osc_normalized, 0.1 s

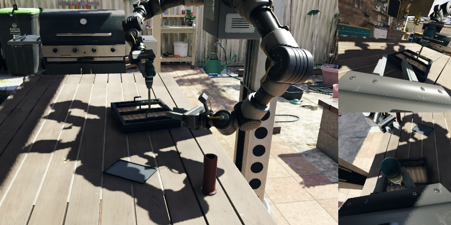R 397 38 210, -33 69 -64, 91 42 -1, 36. L 312 323 131, 81 -58 -2, -58 -81 1, 40. Base. Camera 407 1458 543, -7 -94 -34, -100 7 2

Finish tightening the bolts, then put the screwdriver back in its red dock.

[0.001, 0.001, 0.031, -0.001, 0.000, 0.027, 0.52, 0.000, 0.000, 0.000, 0.000, 0.000, 0.000, 0.26, 0.000, 0.000, 0.000]
